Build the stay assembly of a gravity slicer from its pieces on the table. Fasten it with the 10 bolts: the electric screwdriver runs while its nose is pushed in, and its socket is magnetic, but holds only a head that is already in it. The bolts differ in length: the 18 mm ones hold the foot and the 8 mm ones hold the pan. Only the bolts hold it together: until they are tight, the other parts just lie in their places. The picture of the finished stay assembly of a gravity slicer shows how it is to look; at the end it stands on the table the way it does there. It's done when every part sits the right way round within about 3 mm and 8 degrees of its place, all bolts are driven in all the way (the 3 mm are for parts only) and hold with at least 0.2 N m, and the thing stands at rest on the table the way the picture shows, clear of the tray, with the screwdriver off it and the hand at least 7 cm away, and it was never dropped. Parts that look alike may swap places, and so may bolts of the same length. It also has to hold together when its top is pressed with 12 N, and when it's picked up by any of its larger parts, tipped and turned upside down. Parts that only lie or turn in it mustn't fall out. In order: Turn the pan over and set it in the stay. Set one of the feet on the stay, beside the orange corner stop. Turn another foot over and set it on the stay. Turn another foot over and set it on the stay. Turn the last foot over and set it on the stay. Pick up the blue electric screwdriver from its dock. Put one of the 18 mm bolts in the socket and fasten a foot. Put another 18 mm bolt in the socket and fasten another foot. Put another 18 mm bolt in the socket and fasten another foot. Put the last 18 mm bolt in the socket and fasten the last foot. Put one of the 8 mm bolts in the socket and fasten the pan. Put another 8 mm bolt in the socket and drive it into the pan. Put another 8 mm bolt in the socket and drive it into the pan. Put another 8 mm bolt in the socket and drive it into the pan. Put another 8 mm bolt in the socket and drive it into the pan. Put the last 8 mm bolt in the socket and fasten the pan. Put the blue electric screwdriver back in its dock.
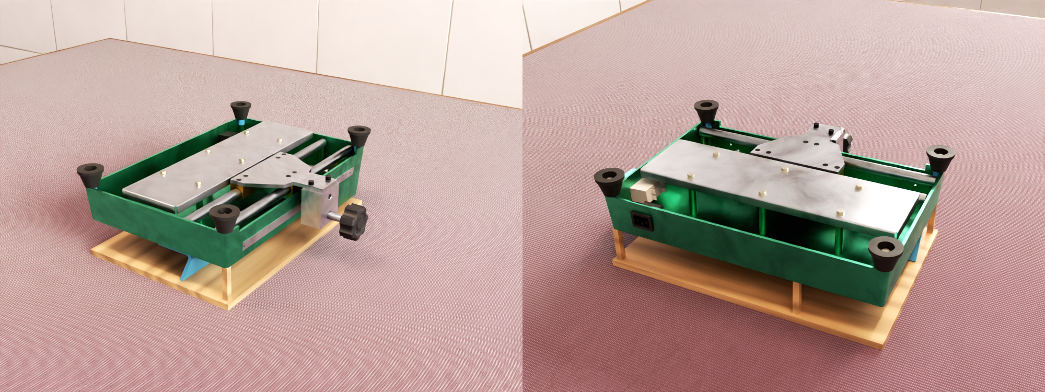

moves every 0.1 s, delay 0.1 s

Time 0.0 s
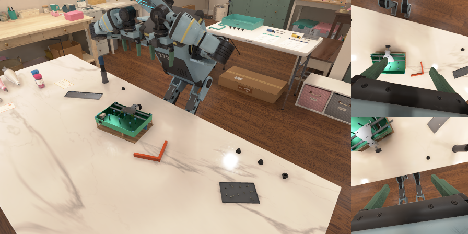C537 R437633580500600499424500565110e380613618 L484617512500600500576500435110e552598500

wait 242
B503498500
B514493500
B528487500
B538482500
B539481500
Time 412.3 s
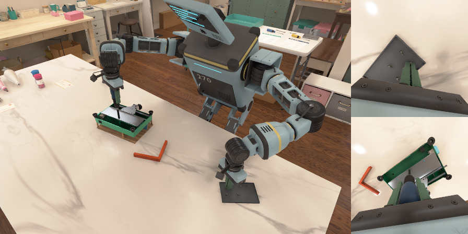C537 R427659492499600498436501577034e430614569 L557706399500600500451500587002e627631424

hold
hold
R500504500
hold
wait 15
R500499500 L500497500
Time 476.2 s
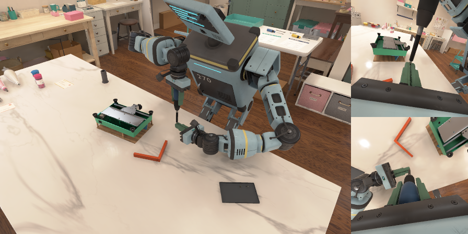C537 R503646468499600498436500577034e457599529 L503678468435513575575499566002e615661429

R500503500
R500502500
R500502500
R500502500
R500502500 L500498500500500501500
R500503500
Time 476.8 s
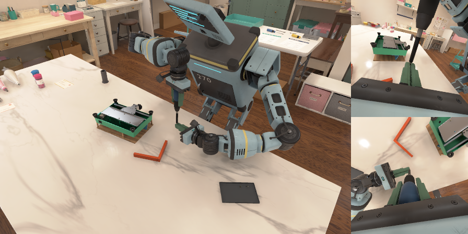C537 R503647468499600499436500577034e456599529 L503679468435514575575499566002e615661429

hold
R500503500
R500504501
hold
R500504500
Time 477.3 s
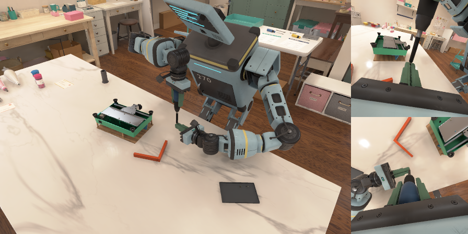C537 R503648468499600498436501577034e456600529 L503679468435514575575500566001e615661429

R500505500
L500498500
R500502500
R500501500
R500500500
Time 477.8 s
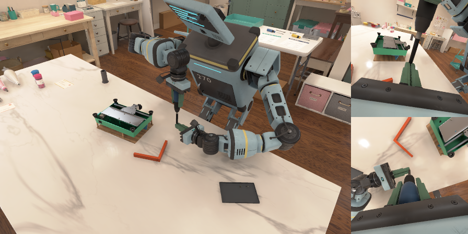C537 R503648468499600499436500577034e456600529 L503679468435514575575500566001e615661429

R500499500
hold
R500500500
hold
hold
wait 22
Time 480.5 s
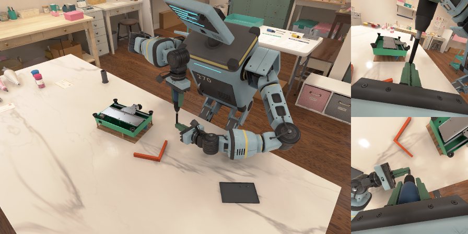C537 R503648468499600499436500577034e456600529 L503678468435513575575500566002e615661429

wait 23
L500499500500500500515
L500499500500500500513
hold
hold
hold
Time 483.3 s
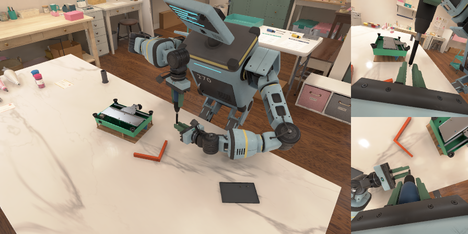C537 R503648468499600499436500577034e456600529 L503678468435513575575500566015e615661429

R499494501 L503500497e503496498
R496489503 L508500492
R487486507 L515499484502499495500
R477485511 L522499478504498489495
R466491516e480497524 L523501479507496482500
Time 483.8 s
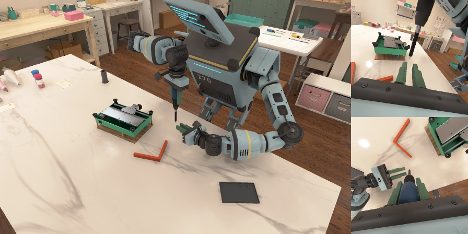C537 R500644470499600498436500577034e455599531 L506678465435514574575497566015e618659428

R458499519 L523503483510494476495
R454502520 L522503485511493473500
R454501519 L521502484511492473500
R453501520e479505532 L521501485510491473500
R453502522 L520500485510490473500
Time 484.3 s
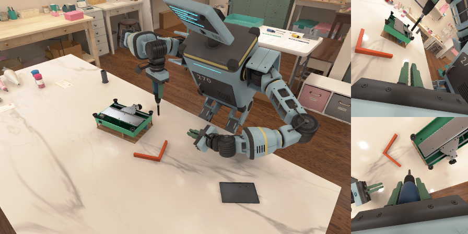C537 R478643480499600498436501577034e442601547 L519679455436530571556455570008e629647426

R455503521 L518500485510489474500
R456505519 L519502486510488474500
R462508517 L519501486510488474500
R468512515e491508522 L518501484509486475500
R480513509 L517501485508485476500
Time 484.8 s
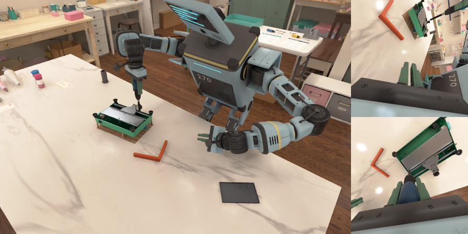C537 R454646491499600498436501577034e433606564 L529679447441548565510425565008e635637427

R490510503 L517501486508484476500
R497506501 L518501485508483475500
R499501500 L518500485508482476500
L517500485507481477500
L518501485506481478500
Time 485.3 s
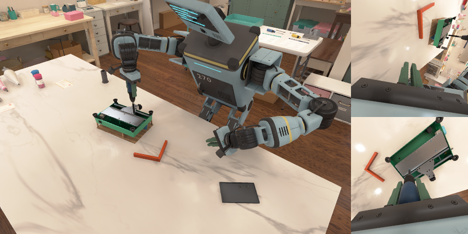C537 R448651493499600498436500577034e431608568 L539679438448565556456424547008e640630428

L518501485506480479500
L517501485506479479500e505489502
L516501484505478479500
L515501484504477480500
L515502484503477481500
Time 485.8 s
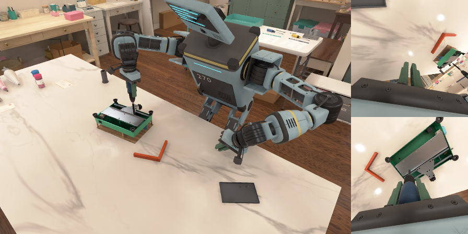C537 R448651493499600498436500577034e431608568 L548680430458579545417447514008e643625430

L515502484503477481500
L515503483503475482500
L515504483502475483500
L516504483501474483500
L515503483500474484500
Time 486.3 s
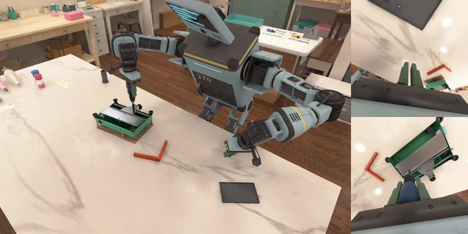C537 R448651493499600498436500577034e431608568 L556681420469589533407479470008e645623430

L515503483499474485500
L516504484499473486500
L516504484498473487500e502495501
L515506483497473488500
L514510483496472489500
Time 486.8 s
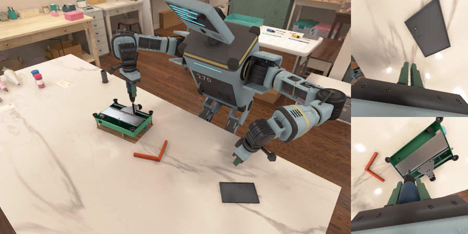C537 R448651493499600498436500577034e431608568 L564683411482597519431501428008e646622431

L514515484496472489500
L513518485495472490500
L512521487495472491500
L511524489495475493500e495500497
L508526491496480494500
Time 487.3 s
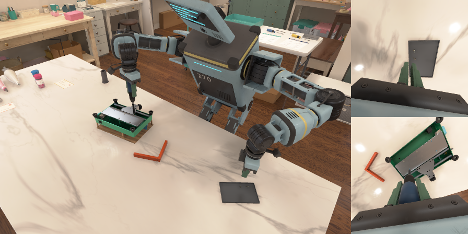C537 R448651493499600498436500577034e431608568 L572692402495600504478503402008e644622430

L504521494497488496500
L502516498
L500507499
L500502500
hold
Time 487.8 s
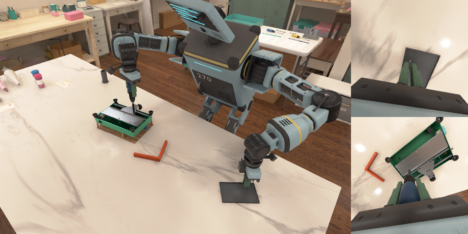C537 R448651493499600498436500577034e431608568 L574702399501600500498500400008e642623429

hold
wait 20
R500501500 L500501500500499500500
R500503500 L500502500500498500500
R501506501 L500504499500496501500
R502510502 L499505499501494501500
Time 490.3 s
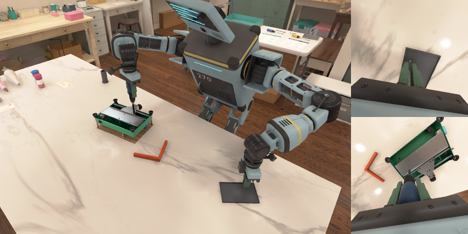C537 R448652493499600498436500577034e431608568 L574703399501600500500500400008e642623429

R502511501 L499506499501495500500
R501510500 L499506499500497500500
R501507500 L500505500
R501504500 L500504500
R500502500 L500503500
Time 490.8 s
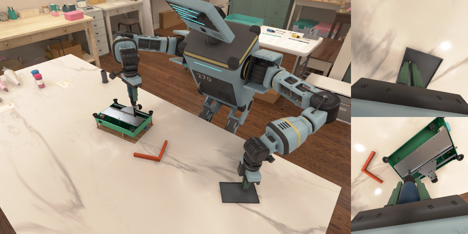C537 R448657493499600498436500577034e431611568 L574706398500600500506500400008e641624428

R500502500 L500502500
R500502500
R500502500 L500501500
R499503500
hold
hold
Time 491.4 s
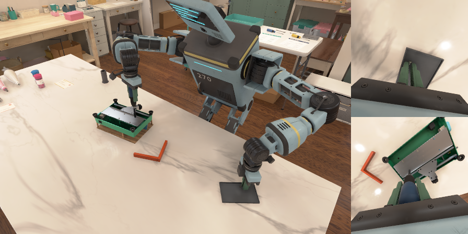C537 R448658493499600498436501577034e431611568 L574706398500600500506500400008e640625428

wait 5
R500500500
R499498500
R499497500
hold
hold
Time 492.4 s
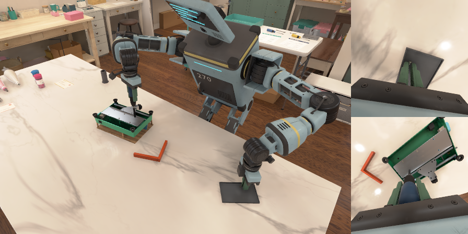C537 R448657494499600498436500577034e431611569 L574706398500600500506500400008e640625428

hold
R500501500
R500502500
hold
R500500499
R501500499
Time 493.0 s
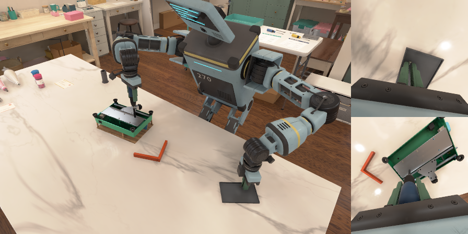C537 R448658494499600498436500577034e430611569 L574706398500600500506500400008e640625428

R502500499
hold
hold
R500499501
R499499501
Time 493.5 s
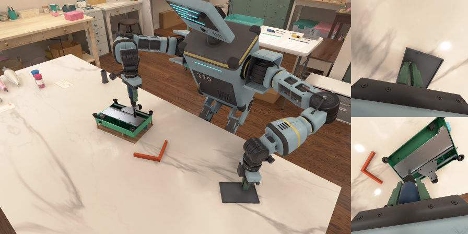C537 R448658493498600498436500577034e431611568 L574706398500600500506500400008e640625428

R498499501
R498500500
R499500499501500500500
R500499499
R501500499
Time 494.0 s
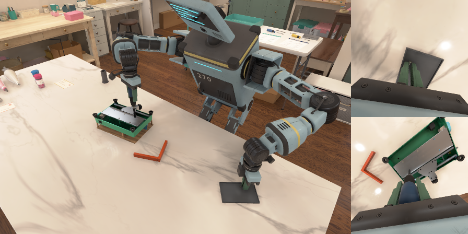C537 R448658493499600499436501577034e430611568 L574706398500600500506500400008e640625428

R501500500
hold
hold
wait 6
L500501500500500500493
hold
